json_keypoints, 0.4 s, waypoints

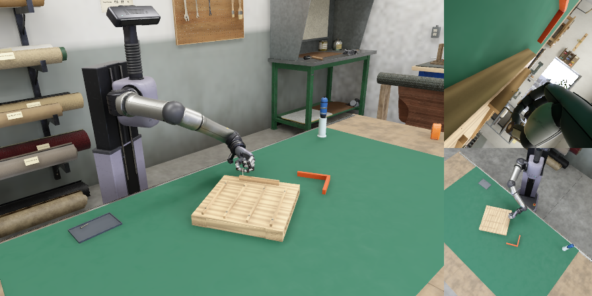R 607 -176 78, 1 -95 -30, 100 3 -6, 0, tips 14 34 90, 16 45 91, 6 36 58, -8 35 51. Base. Camera 1005 -1321 654, -36 86 -37, 93 37 -4
{"arm": {"points": [606.0, -61.1, 113.6, 597.5, -176.0, 78.6, 617.5, -175.4, 77.4], "thumb": [14.4, 34.5, 90.3], "index": [15.8, 45.2, 91.1], "middle": [5.6, 36.2, 58.2], "ring": [-8.3, 34.5, 51.2]}, "base": [0.0, 0.0, 0.000]}

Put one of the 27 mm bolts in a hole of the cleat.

{"arm": {"points": [605.9, -61.3, 109.3, 597.4, -176.2, 74.3, 617.5, -175.6, 73.1], "thumb": [14.9, 35.7, 89.4], "index": [15.7, 43.6, 90.3], "middle": [5.6, 36.4, 57.6], "ring": [-8.3, 34.3, 50.5]}}
